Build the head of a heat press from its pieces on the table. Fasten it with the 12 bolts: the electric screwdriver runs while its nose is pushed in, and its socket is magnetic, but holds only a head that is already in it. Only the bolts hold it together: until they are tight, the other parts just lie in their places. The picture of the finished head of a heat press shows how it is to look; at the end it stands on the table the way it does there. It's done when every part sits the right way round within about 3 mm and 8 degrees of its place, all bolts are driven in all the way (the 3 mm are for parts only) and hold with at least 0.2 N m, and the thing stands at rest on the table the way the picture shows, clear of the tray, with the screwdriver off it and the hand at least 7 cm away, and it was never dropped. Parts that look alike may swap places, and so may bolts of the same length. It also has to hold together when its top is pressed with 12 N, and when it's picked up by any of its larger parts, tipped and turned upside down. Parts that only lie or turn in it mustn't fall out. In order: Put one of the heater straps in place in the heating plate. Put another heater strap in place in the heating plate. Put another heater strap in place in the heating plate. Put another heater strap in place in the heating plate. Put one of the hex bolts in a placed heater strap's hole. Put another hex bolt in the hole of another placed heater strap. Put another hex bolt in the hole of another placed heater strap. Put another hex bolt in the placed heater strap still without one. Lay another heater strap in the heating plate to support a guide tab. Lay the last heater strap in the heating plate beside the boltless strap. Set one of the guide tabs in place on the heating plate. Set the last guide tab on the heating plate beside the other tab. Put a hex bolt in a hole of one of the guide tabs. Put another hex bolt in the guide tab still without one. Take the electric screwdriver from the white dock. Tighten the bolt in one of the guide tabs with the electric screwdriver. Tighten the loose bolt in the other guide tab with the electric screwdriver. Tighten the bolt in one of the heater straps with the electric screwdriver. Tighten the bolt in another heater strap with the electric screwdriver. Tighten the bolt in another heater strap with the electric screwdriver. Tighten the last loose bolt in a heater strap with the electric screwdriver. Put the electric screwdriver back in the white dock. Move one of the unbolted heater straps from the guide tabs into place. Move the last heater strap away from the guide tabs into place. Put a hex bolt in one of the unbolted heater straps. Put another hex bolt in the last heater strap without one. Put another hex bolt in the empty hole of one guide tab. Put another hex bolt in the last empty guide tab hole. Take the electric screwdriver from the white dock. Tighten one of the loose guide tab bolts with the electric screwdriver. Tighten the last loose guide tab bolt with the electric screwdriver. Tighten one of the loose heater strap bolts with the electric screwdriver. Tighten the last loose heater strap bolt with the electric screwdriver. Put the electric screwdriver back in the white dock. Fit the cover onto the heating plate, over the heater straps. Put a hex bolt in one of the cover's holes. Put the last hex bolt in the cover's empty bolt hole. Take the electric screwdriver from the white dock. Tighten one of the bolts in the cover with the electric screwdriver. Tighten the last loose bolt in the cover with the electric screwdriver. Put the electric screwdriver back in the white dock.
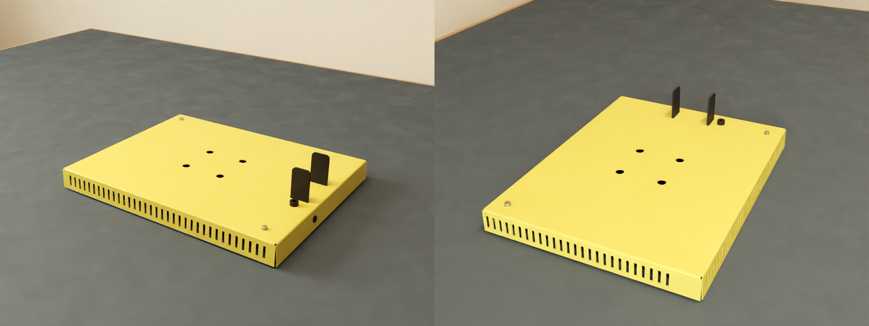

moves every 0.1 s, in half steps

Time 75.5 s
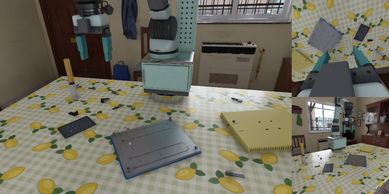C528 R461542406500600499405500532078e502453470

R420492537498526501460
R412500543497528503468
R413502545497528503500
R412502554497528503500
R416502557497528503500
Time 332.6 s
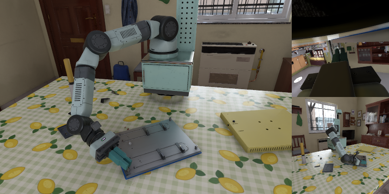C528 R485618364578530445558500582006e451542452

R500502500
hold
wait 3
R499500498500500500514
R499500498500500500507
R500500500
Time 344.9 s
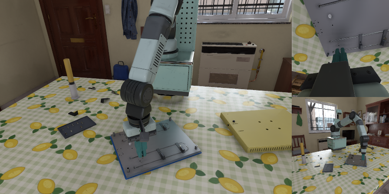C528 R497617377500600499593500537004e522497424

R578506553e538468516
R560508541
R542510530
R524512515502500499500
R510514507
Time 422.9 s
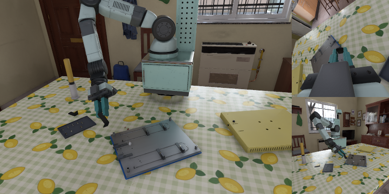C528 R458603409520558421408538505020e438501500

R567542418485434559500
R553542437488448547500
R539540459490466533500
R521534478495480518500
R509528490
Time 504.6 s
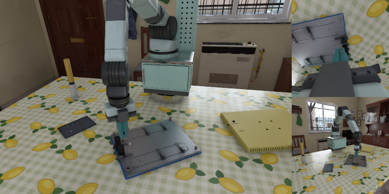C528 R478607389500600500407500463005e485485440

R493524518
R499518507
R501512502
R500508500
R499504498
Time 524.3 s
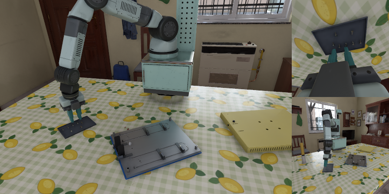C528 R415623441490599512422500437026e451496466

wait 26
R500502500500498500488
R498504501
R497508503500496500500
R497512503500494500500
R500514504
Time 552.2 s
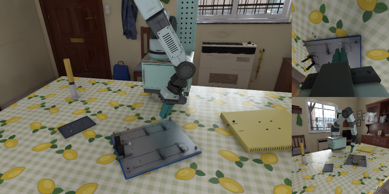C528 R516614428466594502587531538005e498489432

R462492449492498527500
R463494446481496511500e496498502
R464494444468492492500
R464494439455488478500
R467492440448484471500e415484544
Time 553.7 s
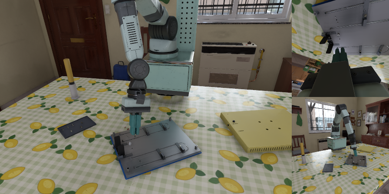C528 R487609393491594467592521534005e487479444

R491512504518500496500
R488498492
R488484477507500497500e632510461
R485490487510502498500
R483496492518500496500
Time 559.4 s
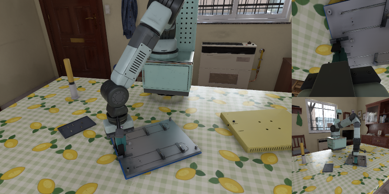C528 R476623388500600500593500537004e519503421

R502504499
R502504499
R501506497
hold
R503506501
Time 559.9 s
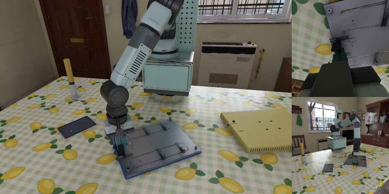C528 R476623387500600500593500537004e519504421

R502506504
hold
R500506504
hold
R502508504
R502510504
hold
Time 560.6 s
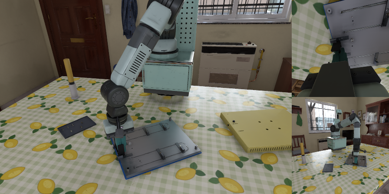C528 R476623387500600499593500537004e519504421

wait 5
R502508504
R502504504
R503500503
R503502503
hold
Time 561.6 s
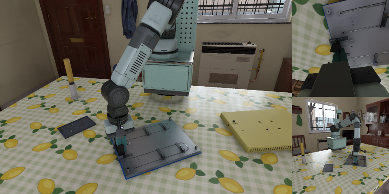C528 R476623388500600500593500537004e519504421

hold
R498500501
R497500499
hold
R499500498
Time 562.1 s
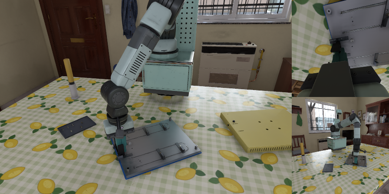C528 R476624388501600500593500538004e519504421

hold
R502500499
hold
hold
R500502500
R500504500
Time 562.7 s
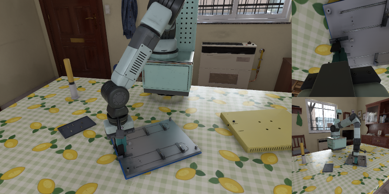C528 R476624388500600500593500537004e519504421

hold
R500502500
hold
hold
hold
hold
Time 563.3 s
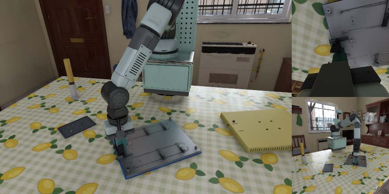C528 R476624388500600500593500537004e519504421

hold
R500502500
hold
R500504500
hold
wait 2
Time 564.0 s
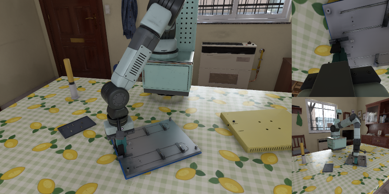C528 R476624388500600500593500537004e519505421

hold
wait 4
R500500500
hold
R499500498
hold
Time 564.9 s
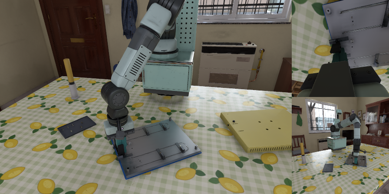C528 R476624388500600500593500537004e519505421

hold
R500502500
hold
R500504500
hold
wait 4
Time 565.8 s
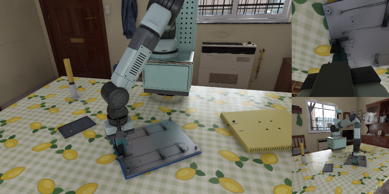C528 R476624388501600500593500537004e518505421

R500502500500500500515
R500502500500500500506
hold
hold
hold
R500500500
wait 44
R500496500
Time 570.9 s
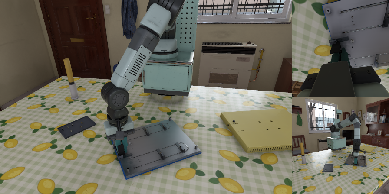C528 R476625388501600500593500537010e518505421

R500490500
R500478500
R499466498
R499454498
R499444498
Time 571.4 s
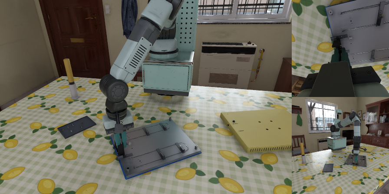C528 R476617387500600500593500537010e520500423

R493440503
R484442507500502500500
R465448515500504500540
R447456523500506500540
R426462535500508500540
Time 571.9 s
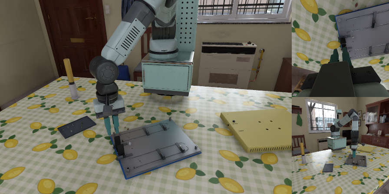C528 R467603391500600500594500535023e518491427

R410466544502510499540
R405470548502510499530e448492512
R405470553500510500500
R410470558500510500500
R413470560500510500500
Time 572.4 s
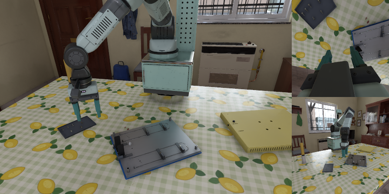C528 R444595405501600500597499526060e505488431

R414468567500510500500
R419468569500510500500
R419468575501510502500
R423468578501510502500
R429470582500510500500
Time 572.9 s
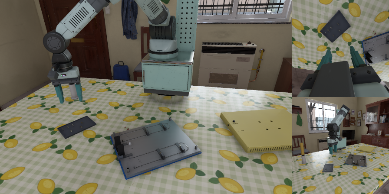C528 R423587423500600500598500517060e491484438

R434472584500510500500
R436470587500510500500
R439468590500510500500
R442468591500510500500
R445470594500510500500e460494533
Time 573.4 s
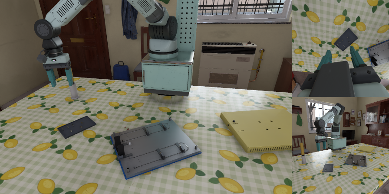C528 R408579446500600499600500509060e480480448

R447470598500512500500
R452468600502512499500
R457466600500510500500
R465470599500510500500
R469470603500510500500
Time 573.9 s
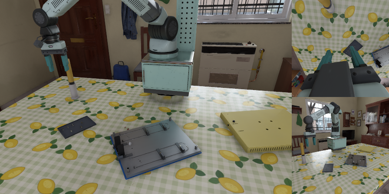C528 R397572471501600499600499499060e470478458

R474470604500510500500
R475468607501510502500
R478470608502510499500
R484474601502510499500
R488478591500508500500
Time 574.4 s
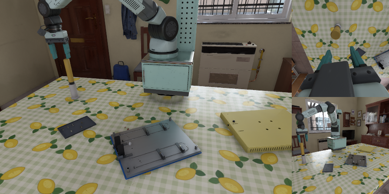C528 R392564498501600500600499490060e463475470

R493486573500506500500
R497498547500504500500
R499506527
R499512513501502502500
R500512504
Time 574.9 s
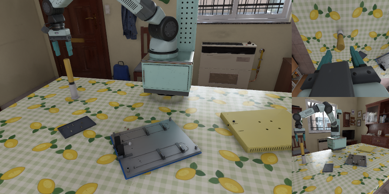C528 R391564507500600500599500488060e460475476

R500510500
hold
hold
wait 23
R500502500
R500508500
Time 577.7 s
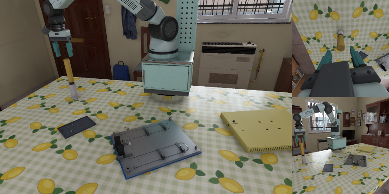C528 R391565507500600500599500487060e460476476

R501518502
R501532502
R501542502
R503550501
R502550504
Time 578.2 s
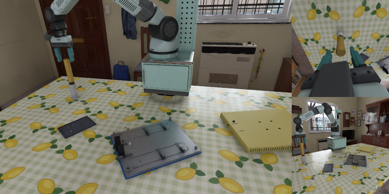C528 R391574508500600500599500487060e457479476

R501552502e482528493
R500544500
R500534500
R501522502500500500500
R501514502
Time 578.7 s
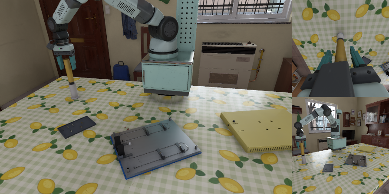C528 R391584508500600500599500487060e454484475

R500508500
hold
R500502500
R500500500500500500460
R500500500500500500460
R500500500500500500460
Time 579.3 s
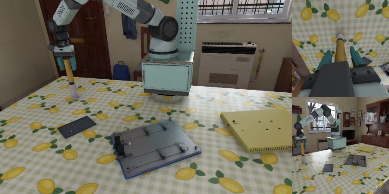C528 R391585508500600500599500487060e453485475

hold
R500500500500500500460
R500500500500500500468
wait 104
R498498501
R498492501
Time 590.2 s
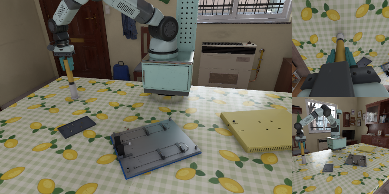C528 R391585508500600500599500487031e453485475

R498478501
R501462502
R501450502
R501442502
R499436498
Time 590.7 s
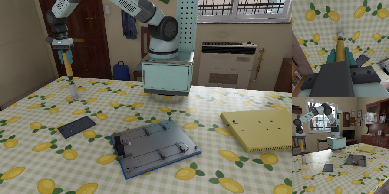C528 R391574509500600500599500487031e456480475

R498436496
R499438498
R500438500
R499444494500498500500
R501450482500494500500
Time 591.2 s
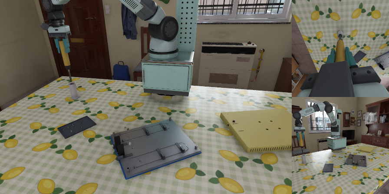C528 R391559507500600500599500488031e461474476

R504462459500484500500
R505474437500474500500
R509492413500466500500
R516504397500460500500
R524508387500458500500
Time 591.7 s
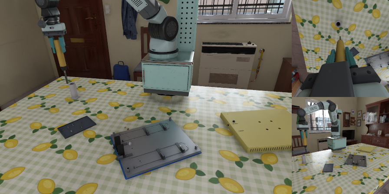C528 R394556487500600500599500516031e468470471

R530506384499456498500
R534504389497456499500
R537506392498454501500e539494465
R542506396500456500500
R547504398500456500500
